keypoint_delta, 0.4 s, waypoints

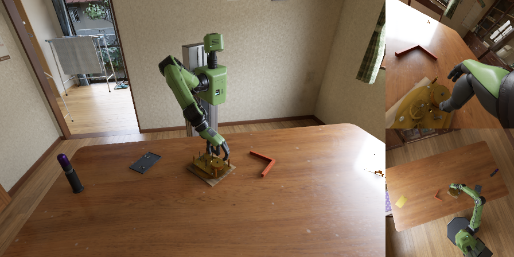R 77 574 730, 4 100 -2, 79 -5 -61, 67, tips 15 6 125, 24 87 125, 6 88 125, -10 40 66. Base. Camera 1440, -3 51 86, 100 6 0

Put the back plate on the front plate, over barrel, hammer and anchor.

R500486500504500497496500503t500500500i500500500m500500500r500500500 B500500499
